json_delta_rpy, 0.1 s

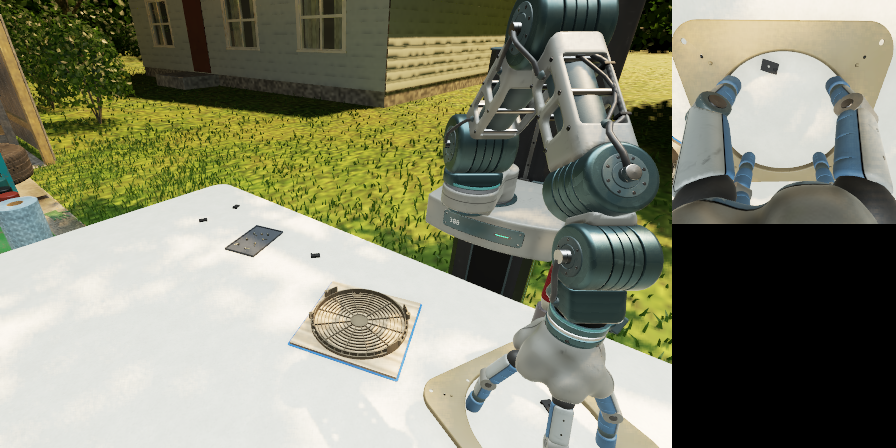R 514 268 58, 0 0 -100, 93 36 0, 144, tips 0 -84 160, 83 0 162, 0 79 163, -79 0 163. Base. Camera 928 265 523, -67 -58 -47, -65 76 0

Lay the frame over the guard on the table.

{"arm": {"position": {"x": 1.8, "y": -20.9, "z": -0.4}, "rotation": {"roll": -0.2, "pitch": 0.1, "yaw": 2.7}, "grip": 1.00}}
